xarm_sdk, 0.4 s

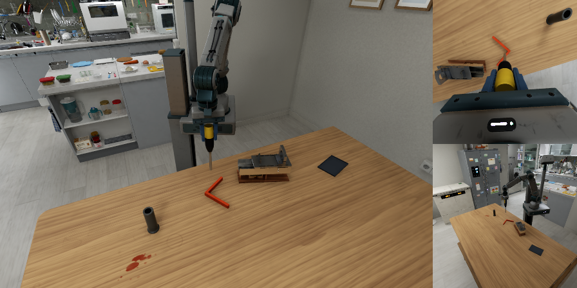R 62 -463 338, 1 -1 -100, -98 -19 -1, 34. Base. Camera 133 -1153 811, -5 81 -59, 100 5 -2
arm.set_servo_cartesian([61.8, -462.7, 337.8, -179.6, -0.7, -79.0])
arm.set_gripper_position(265)
base.move(0.0, 0.0, 0.0)

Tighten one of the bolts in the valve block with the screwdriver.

arm.set_servo_cartesian([141.8, -403.9, 345.2, -179.5, -0.3, -67.0])
arm.set_gripper_position(188)
